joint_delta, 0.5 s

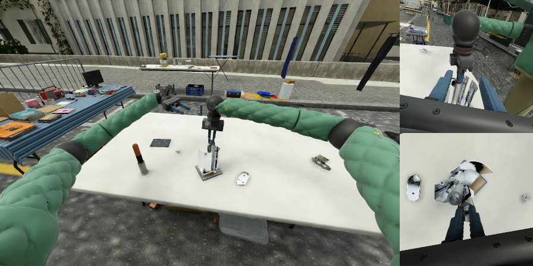R joints 87 25 -88 97 -88 91 -105, 759 35 219, -8 3 -100, 5 100 3, 12. L joints 67 43 -56 81 -31 87 -76, 826 195 360, -41 -90 -18, -91 41 0, 51. Torso joints 659. Base. Camera 154 15 677, 82 12 -56, 14 -99 0

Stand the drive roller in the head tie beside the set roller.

R498499499499499499500488 B500500500
